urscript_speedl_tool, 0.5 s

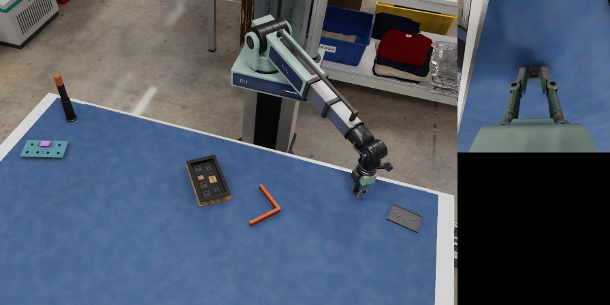R 511 1371 1028, 0 100 1, 29 1 -96, 24. Base. Camera 1390, 1 75 66, 100 -1 0

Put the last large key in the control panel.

speedl(in_tool([-0.100, -0.040, -0.093, 0.00, 0.00, 0.00]), a=5)
rq_move(212)
set_base([0.000, 0.000, 0.000])
